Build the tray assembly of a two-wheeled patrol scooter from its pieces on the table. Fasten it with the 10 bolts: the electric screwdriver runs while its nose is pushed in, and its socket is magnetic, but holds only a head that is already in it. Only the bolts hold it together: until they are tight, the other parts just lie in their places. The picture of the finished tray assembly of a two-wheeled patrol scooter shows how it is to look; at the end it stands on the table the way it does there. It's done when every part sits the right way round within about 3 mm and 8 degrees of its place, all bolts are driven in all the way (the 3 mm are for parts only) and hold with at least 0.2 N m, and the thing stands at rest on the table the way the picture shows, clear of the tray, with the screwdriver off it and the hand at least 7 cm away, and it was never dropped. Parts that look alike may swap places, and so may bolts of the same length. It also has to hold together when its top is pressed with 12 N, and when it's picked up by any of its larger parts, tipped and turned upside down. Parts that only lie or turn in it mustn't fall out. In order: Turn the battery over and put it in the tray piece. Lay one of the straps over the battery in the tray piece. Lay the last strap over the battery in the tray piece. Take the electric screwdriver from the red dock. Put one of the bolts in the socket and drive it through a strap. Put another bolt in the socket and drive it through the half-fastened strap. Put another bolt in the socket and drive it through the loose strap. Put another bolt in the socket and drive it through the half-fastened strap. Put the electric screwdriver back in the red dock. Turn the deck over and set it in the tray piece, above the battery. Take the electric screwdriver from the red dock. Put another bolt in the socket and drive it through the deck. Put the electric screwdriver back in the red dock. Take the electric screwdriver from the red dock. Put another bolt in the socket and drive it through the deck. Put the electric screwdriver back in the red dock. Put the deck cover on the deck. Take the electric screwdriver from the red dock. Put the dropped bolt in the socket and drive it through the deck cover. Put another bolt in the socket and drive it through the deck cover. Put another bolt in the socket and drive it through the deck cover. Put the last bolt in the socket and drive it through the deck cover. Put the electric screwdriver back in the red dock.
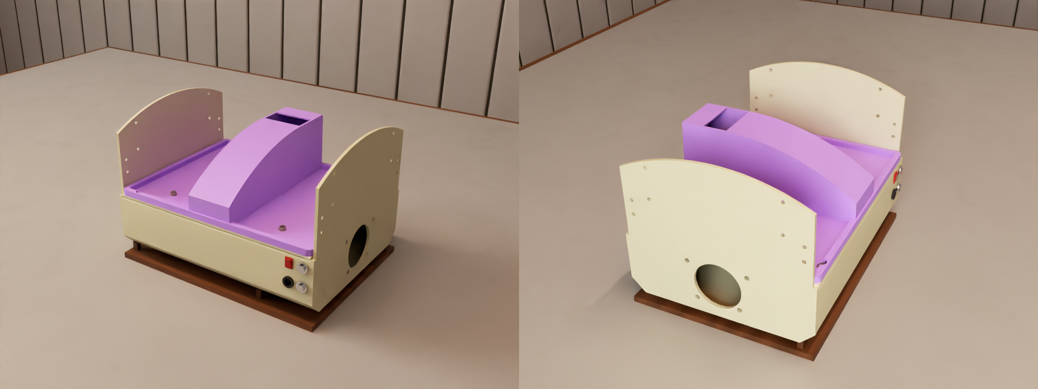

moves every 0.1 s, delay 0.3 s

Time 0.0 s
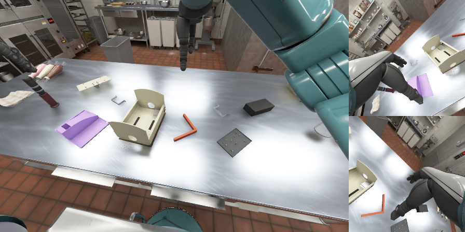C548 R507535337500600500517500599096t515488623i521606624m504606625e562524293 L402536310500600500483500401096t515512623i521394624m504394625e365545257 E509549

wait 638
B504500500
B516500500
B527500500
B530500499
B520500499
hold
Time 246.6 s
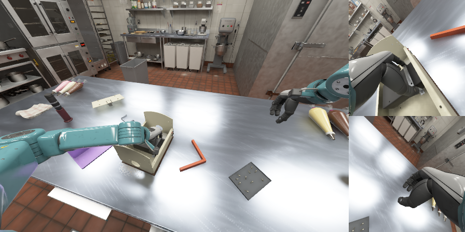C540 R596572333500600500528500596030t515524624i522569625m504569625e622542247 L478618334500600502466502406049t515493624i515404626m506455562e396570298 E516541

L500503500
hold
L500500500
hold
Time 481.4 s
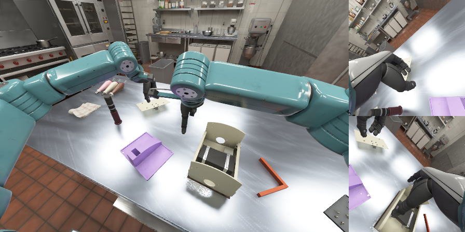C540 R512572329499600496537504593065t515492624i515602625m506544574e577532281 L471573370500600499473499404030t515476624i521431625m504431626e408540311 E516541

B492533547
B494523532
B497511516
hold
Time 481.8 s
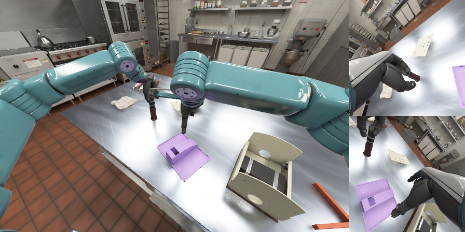C540 R512572329499600496537504593065t515492624i515602625m506544574e576532282 L472573370501600499472500404030t515476624i521431625m504431626e407541311 E516541

hold
hold
hold
hold
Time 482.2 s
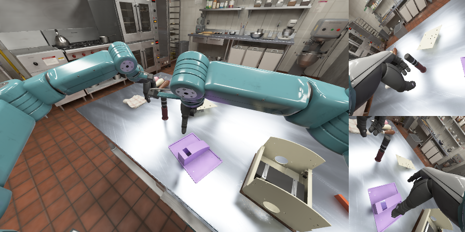C540 R512572329499600496537504593065t515492624i515602625m506544574e572532284 L472573370500600499472500404030t515476624i521431625m504431626e403541310 E516541

hold
hold
hold
hold
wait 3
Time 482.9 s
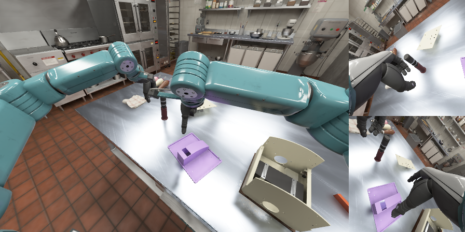C540 R512572329499600496537504593065t515492624i515602625m506544574e572532284 L471573370500600499472499404030t515476624i521431625m504431626e403541310 E516541

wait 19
L502503498
L506510491500498500500
L512519482500495500500t500504500i500495500m500495499
L518526473500493500500t500510500i500490500m500489499
L522530468500492500500t500515500i500485500m500485500
L523532467500491500500t500517500i500483500m500483500
L521530471500491498500t500518500i500483500m500483500
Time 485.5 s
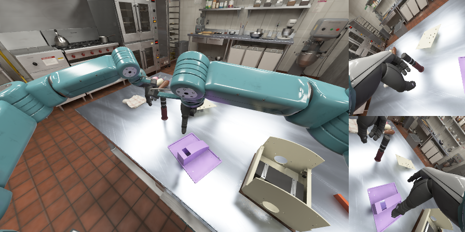C540 R512572329499600496537504593065t515492624i515602625m506544574e572532284 L474577366500600500476500403032t515477624i521430625m504430625e403542310 E516541

L516523479500492496500t500518500i500483500m500483500
L511514487499494494500t500515499i500487499m500486500
L506506497499495491500t500508499
L501499507500495488500e489502494
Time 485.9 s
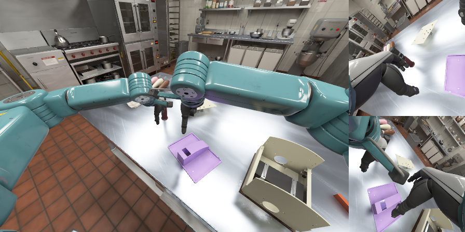C540 R512572329499600496537504593065t515492624i515602625m506544574e572532284 L483590353501600500488500401071t515496624i521409625m504410625e408549312 E516541

L494491516500496485500i500499500
L489484524500498482500
L484478534500499479500
L481474541500499478500
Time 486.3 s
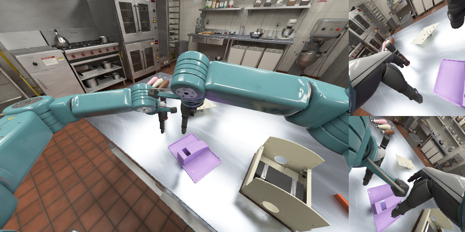C540 R512572329499600496537504593065t515492624i515602625m506544574e572532284 L487594351514599500497501400096t515510624i521397625m504396625e407552311 E516541

L481474543500499478500
L482477543501500477500
L482483546501500477500
L481489549501499477500
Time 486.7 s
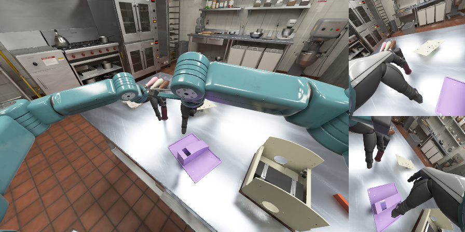C540 R512572329499600496537504593065t515492624i515602625m506544574e573532284 L482585364542591500500500400096t515510624i521396625m504396625e397552305 E516541

L482496549501499477500
L482503547501498477500
L485512541501498477500
L489523531501499478500
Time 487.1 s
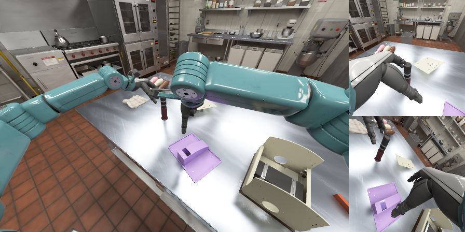C540 R512572329499600496537504593065t515492624i515602625m506544574e573532284 L476577382566575500500500400096t515510624i521396625m504396625e396554304 E516541

L496536516501499481500
L500542505501499485500
L500537500501499492500
L500527500
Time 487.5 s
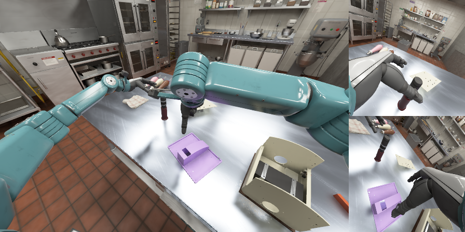C540 R512572329499600496537504593065t515492624i515602625m506544574e572532284 L470579402590545502502501400096t515510624i521396625m504396625e406564307 E516541

L500513500
hold
hold
hold
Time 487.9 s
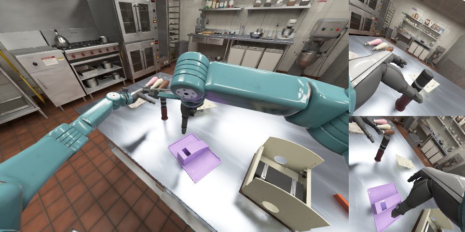C540 R512572329499600496537504593065t515492624i515602625m506544574e572532284 L469594403595532503503501400096t515510624i521396625m504396625e414575306 E516541

hold
hold
hold
hold
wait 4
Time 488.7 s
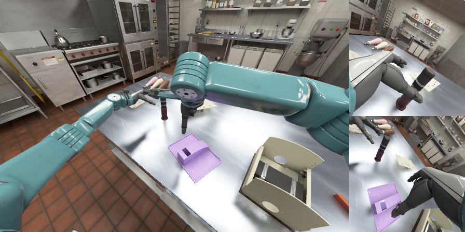C540 R512572329499600496537504593065t515492624i515602625m506544574e572532284 L469595403595532503503501400096t515510624i521396625m504396625e414575306 E516541

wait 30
L504501500
L514503500
L525505499e506503502
L531506498
L531506498
L532505498
L531504498t500494501i500506501m500504500
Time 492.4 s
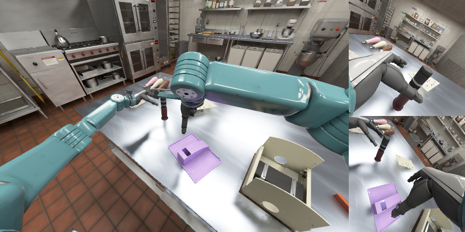C540 R512572329499600496537504593065t515492624i515602625m506544574e572532284 L475596403595532503503501400096t515510624i521396625m504396625e416576307 E516541

L528503499t500493501i500507501m500505500
L523503500t500494500m500505500
L517503500t500496500i500503500m500505500
L511503500t500498500m500501500
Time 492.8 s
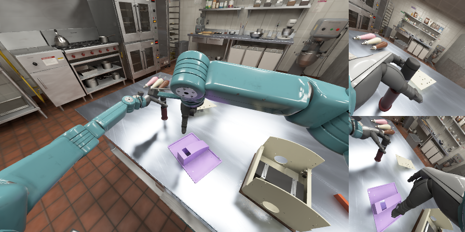C540 R512572329499600496537504593065t515492624i515602625m506544574e572532284 L488598402595532503503501400096t515509624i521398625m504397625e422577308 E516541

L506502500t500487501i500508501m500505500
Lt501473500i500517501m500510500
Lt502466498i499522500m500513500
Lt500511499i500493499m500499500
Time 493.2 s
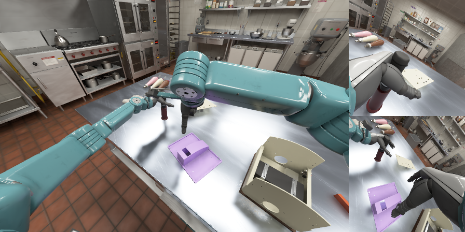C540 R512572329499600496537504593065t515492624i515602625m506544574e572532284 L496599402595532503503501400083t515502624i521404626m504403625e427578309 E516541

Lm500494500
hold
Lt500501499i500499499m500504500
Lt500497499m500505500
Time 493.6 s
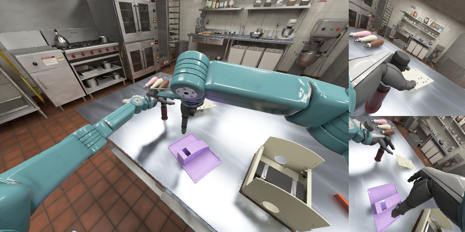C540 R512572329499600496537504593065t515492624i515602625m506544574e572532284 L497599402595532503503501400045t516477625i520420627m504413625e427578309 E516541

Lt500496500i500503500m500505500
Lt500495500i500504500m500505500
Lt500495500i500504500m500505500
Li500504500m500505500
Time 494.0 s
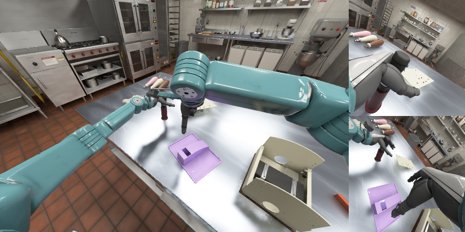C540 R512572329499600496537504593065t515492624i515602625m506544574e572532284 L497599402595532503503501400072t515496625i521408626m504409625e427578309 E516541

Lt500496500i500504500m500505500
Lt499496500i500504500m500505500
Lt499496500i500504500m500505500
Lt500496500i500504500m500505500
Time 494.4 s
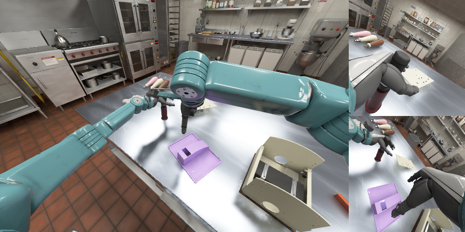C540 R512572329499600496537504593065t515492624i515602625m506544574e572532284 L497599402595532503503501400061t516490624i521413626m504416625e427578309 E516541

Lt500496500i500505500m500505500
Lt500496500i500505500m500505500
Lt500496500i500505500m500505500
Lt500496500i500505500m500505500
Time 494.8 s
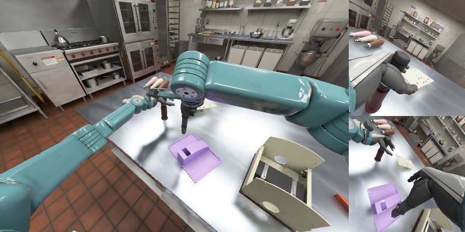C540 R512572329499600496537504593065t515492624i515602625m506544574e572532284 L497599402595532503503501400051t515486624i521418626m504422625e427578309 E516541

Lt500496500i500506500m500505500
Lt500496500i500506500m500505500
Lt500496500i500506500m500505500
Lt500496500i500506500m500505500
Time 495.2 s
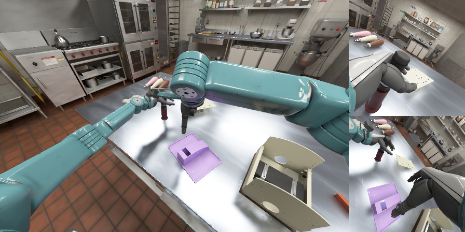C540 R512572329499600496537504593065t515492624i515602625m506544574e572532284 L497599402595532503503501400040t515481624i521424626m504429625e427578309 E516541

Lt500496500i500506500m500505500
Lt500496500i500506500m500505500
Lt500495500i500506500m500505500
Lt500495500i500506500m500505500
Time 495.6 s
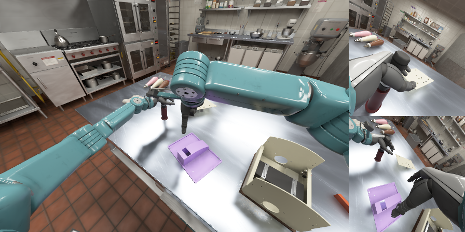C540 R512572329499600496537504593065t515492624i515602625m506544574e572532284 L497599402595532503503501400028t515477624i521432626m504435625e427578309 E516541

Lt500495500i500506500m500505500
Lt500495500i500507500m500506500
Lt499500500i500507500m500506500
Lt500499500m500503500
